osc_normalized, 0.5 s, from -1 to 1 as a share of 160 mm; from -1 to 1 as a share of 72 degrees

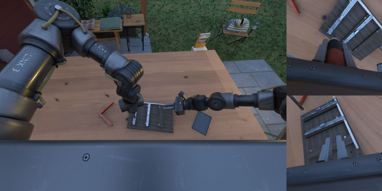R 413 -149 88, 14 79 -59, 96 -25 -11, 13. L 349 56 189, 1 0 -100, 34 -94 0, 31. Base. Head 0 60. Camera 117 0 757, 50 0 -87, 0 -100 0

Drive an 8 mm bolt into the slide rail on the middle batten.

[-0.066, -0.721, -0.069, -0.293, 0.116, -0.075, 0.77, -0.027, 0.018, -0.099, 0.000, 0.000, 0.000, 0.81, 0.000, 0.000, 0.000, 0.000, 0.000]
